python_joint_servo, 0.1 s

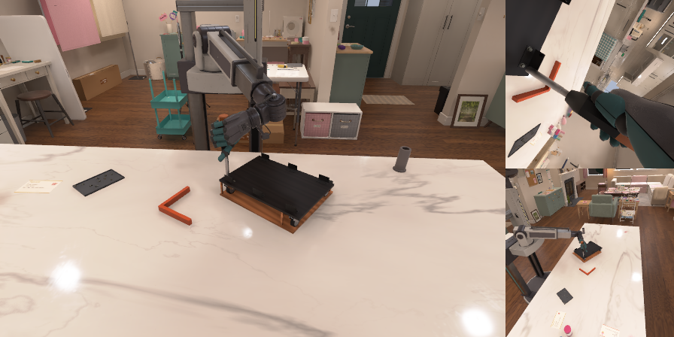R joints -29 77 127 -76 -86 18, 645 91 211, -14 -96 -25, 99 -12 -8, 0, tips 65 96 79, 21 40 85, 5 32 79, -11 31 75, -28 38 72. Torso joints 685. Base. Camera 1412 296 573, -85 -8 -52, -9 100 -1
arm.servo_j([-0.513, 1.339, 0.127, -1.326, -1.507, 0.308])
arm.gripper.move(0.000)
arm.move_thumb(0.065, 0.096, 0.079)
arm.move_index(0.021, 0.040, 0.085)
arm.move_middle(0.005, 0.032, 0.079)
arm.move_ring(-0.011, 0.031, 0.075)
arm.move_little(-0.028, 0.038, 0.072)
torso.move(0.685)
base.move(0.000, 0.000, 0.000)

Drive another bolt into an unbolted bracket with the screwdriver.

arm.servo_j([-0.510, 1.333, 0.128, -1.323, -1.501, 0.316])
arm.move_thumb(0.064, 0.095, 0.080)
arm.move_index(0.021, 0.039, 0.079)
arm.move_middle(0.005, 0.032, 0.072)
arm.move_ring(-0.011, 0.032, 0.069)
arm.move_little(-0.028, 0.037, 0.070)
